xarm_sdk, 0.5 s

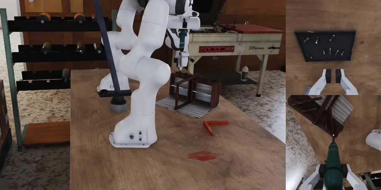R 421 170 402, 1 0 -100, -97 26 -1, 31. L 570 572 74, -5 -3 -100, -3 -100 3, 9. Camera -230 -1581 674, 22 91 -34, 98 -22 3
right.set_servo_cartesian([421.2, 170.4, 402.1, -179.6, -0.1, -105.2])
right.set_gripper_position(325)
left.set_servo_cartesian([569.7, 572.5, 73.6, 178.3, 2.7, -1.9])
left.set_gripper_position(92)

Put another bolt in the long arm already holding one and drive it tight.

right.set_servo_cartesian([421.2, 170.5, 403.0, -179.6, -0.1, -105.2])
right.set_gripper_position(4)
left.set_servo_cartesian([574.5, 600.6, 40.3, 179.9, 0.1, -8.5])
left.set_gripper_position(99)
